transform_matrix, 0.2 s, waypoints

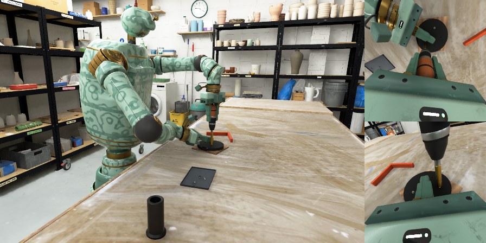R 471 0 45, 85 44 -28, 46 -89 0, 0. L 479 -29 155, 0 -1 -100, 71 71 0, 32. Base. Camera 535 -1092 385, -18 96 -23, 98 18 0
right matrix: 0.252 0.459 0.852 0.471 0.131 -0.889 0.439 0.000 0.959 0.001 -0.285 0.045; gripper: 0.000
left matrix: -0.707 0.707 0.001 0.479 0.707 0.707 -0.005 -0.029 -0.005 -0.003 -1.000 0.155; gripper: 0.032
base: 0.000 0.000 0.000

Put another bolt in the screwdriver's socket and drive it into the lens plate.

right matrix: 0.261 0.458 0.850 0.471 0.136 -0.889 0.438 -0.001 0.956 0.002 -0.294 0.042
left matrix: -0.707 0.707 -0.001 0.477 0.707 0.707 -0.003 -0.030 -0.001 -0.003 -1.000 0.154; gripper: 0.022
